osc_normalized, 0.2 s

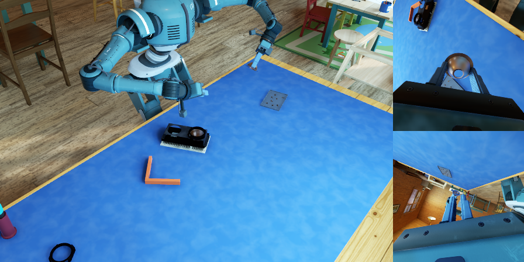R 421 -185 204, 0 86 -51, -80 -30 -52, 12. L 379 228 143, 0 -68 -73, -52 63 -58, 53. Base. Camera 1225 -1116 1056, -51 56 -65, 73 68 2

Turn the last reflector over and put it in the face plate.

[0.007, 0.118, -0.024, 0.205, 0.239, -0.107, 0.78, 0.054, -0.213, 0.045, -0.202, -0.102, -0.087, 0.22, 0.000, 0.000, 0.000]
